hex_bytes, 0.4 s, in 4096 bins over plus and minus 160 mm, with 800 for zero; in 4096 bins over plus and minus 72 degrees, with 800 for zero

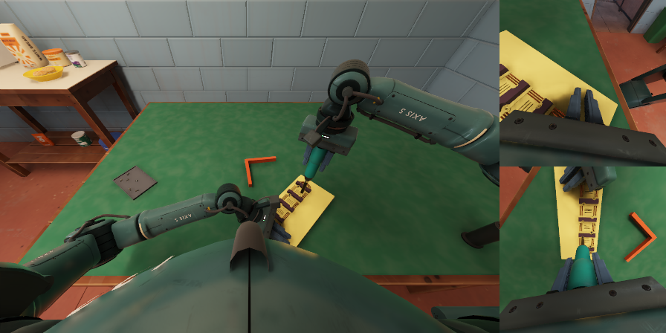R 175 328 309, 0 100 1, -86 0 50, 35. L 102 490 166, 73 63 -26, -34 1 -94, 9. Base. Head 0 48. Camera 517, 0 74 67, 100 0 0

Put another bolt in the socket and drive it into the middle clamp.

7FB802773800800800FDC8508036E67FD7FB7FCE40800800800800800
